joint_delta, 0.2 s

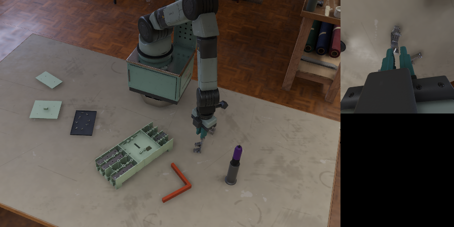R joints -58 43 -11 114 20 30 61, 270 295 124, -8 -3 -100, -48 -88 6, 14. Camera 1344 531 1347, -66 -23 -72, -37 93 4

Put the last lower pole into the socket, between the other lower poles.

R340553390436383591590500
